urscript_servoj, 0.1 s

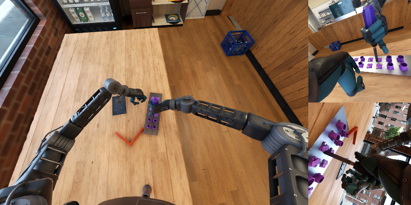R joints 70 37 -102 98 -9 24 -8, 485 70 130, 58 75 -31, -79 61 -1, 0, tips 66 95 79, 21 30 72, 5 27 64, -12 29 63. L joints 27 37 -35 97 73 -71 -23, 495 135 62, -21 -14 -97, -53 85 0, 3, tips 18 -34 106, 18 -60 108, 6 -44 74, -10 -40 66. Torso joints 326. Base. Head 7 66. Camera 220 7 707, 41 5 -91, 12 -99 0
servoj([1.2294, 0.6517, -1.7819, 1.7135, -0.1570, 0.4174, -0.1346]) # right
rq_move(255) # right
set_thumb([0.066, 0.095, 0.079]) # right
set_index([0.021, 0.030, 0.072]) # right
set_middle([0.005, 0.027, 0.064]) # right
set_ring([-0.012, 0.029, 0.063]) # right
servoj([0.4797, 0.6445, -0.6135, 1.6987, 1.2782, -1.2353, -0.4017]) # left
rq_move(247) # left
set_thumb([0.018, -0.034, 0.106]) # left
set_index([0.018, -0.060, 0.108]) # left
set_middle([0.006, -0.044, 0.074]) # left
set_ring([-0.010, -0.040, 0.066]) # left
set_torso([0.326])
set_base([0.000, 0.000, 0.0000])
set_head([0.1224, 1.1442])

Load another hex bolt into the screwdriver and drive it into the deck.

servoj([1.2130, 0.6554, -1.7665, 1.7149, -0.1553, 0.4159, -0.1506]) # right
set_thumb([0.064, 0.096, 0.079]) # right
set_index([0.021, 0.030, 0.067]) # right
set_middle([0.005, 0.030, 0.060]) # right
set_ring([-0.012, 0.032, 0.059]) # right
rq_move(246) # left
set_thumb([0.017, -0.033, 0.107]) # left
